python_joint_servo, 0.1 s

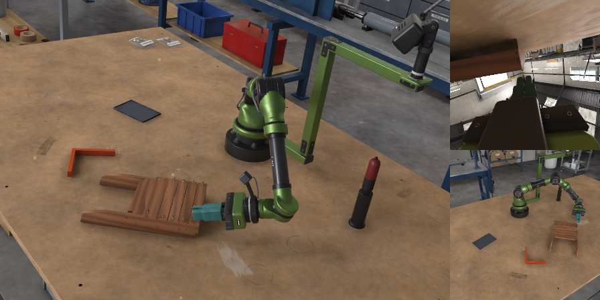R joints -49 60 11 78 -117 113 -77, 436 282 846, 70 -67 -25, 69 72 0, 6. Camera 1159 1131 1696, -59 -63 -51, -77 62 11
arm.servo_j([-0.861, 1.050, 0.196, 1.356, -2.045, 1.964, -1.351])
arm.gripper.move(0.006)

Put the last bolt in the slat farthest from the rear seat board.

arm.servo_j([-0.857, 1.052, 0.197, 1.364, -2.046, 1.959, -1.339])
arm.gripper.move(0.000)
